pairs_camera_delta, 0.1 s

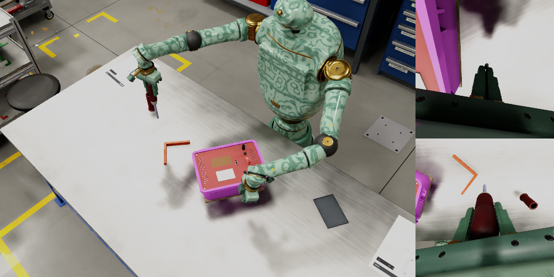R -253 -213 1745, 6 64 76, -83 -39 39, 35. L 157 257 1639, -15 57 81, 13 82 -56, 2. Base. Camera 1521, -6 -64 -76

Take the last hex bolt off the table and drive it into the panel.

R: position x=+0 y=-1 z=-1 grip=-12 | L: position x=+1 y=-42 z=-34 rotation rx=+6.9 ry=-9.2 rz=-9.6 grip=-2 | base forward=+0 left=+0 turn_left=+0.0
